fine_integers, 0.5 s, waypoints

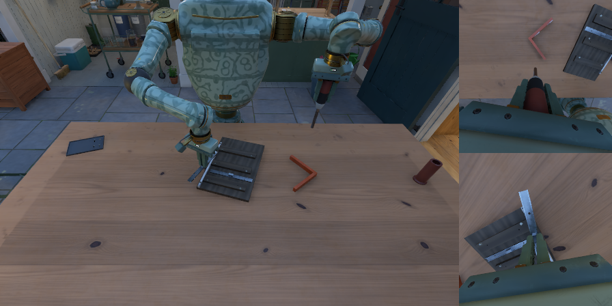R 527 -75 83, 0 0 -100, -50 -86 1, 7. L 411 341 297, 0 -1 -100, -22 -97 1, 32. Base. Camera 1105 21 690, -72 0 -69, -1 100 1
52744,-7451,8325,30284,-8164,-17,661,41108,34075,29664,31165,-3515,-14,3155,0,0,0

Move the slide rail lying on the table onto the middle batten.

51787,-2459,8569,25743,-17962,-16,0,41086,34064,29744,31188,-3519,-57,2162,0,45,-1
